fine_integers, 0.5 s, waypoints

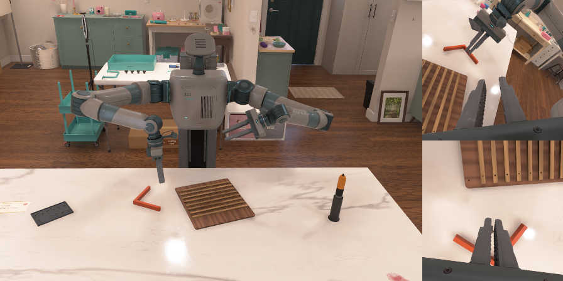R 549 -170 855, 14 12 -98, 98 9 15, 6. L 448 121 1028, -1 -91 -42, -70 -29 65, 24. Base. Camera 1974 -41 1775, -89 5 -45, 5 100 3
54879,-17010,85546,20872,23055,2852,597,44837,12067,102772,18816,-7777,4829,2445,0,0,0

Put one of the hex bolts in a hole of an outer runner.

51987,-7807,81911,18660,25450,265,26,44851,12165,102792,18805,-7776,4845,2445,6,25,2
